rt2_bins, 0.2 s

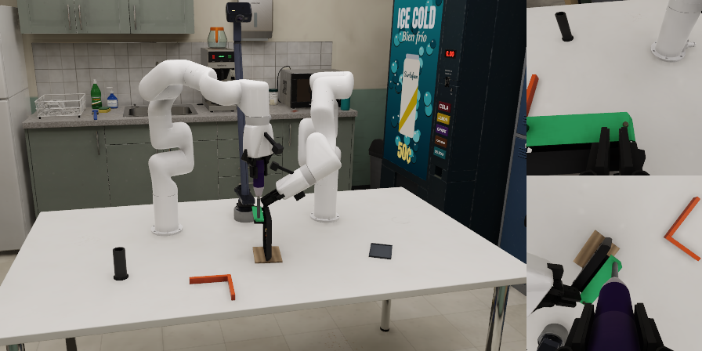R 421 -36 333, 2 2 -100, 49 -87 -1, 35. L 332 19 196, -16 -83 -54, -98 19 0, 8. Camera 1999 -380 785, -94 21 -28, 22 98 0

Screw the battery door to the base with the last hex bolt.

0 127 128 127 128 128 128 254 128 128 128 128 128 128 229
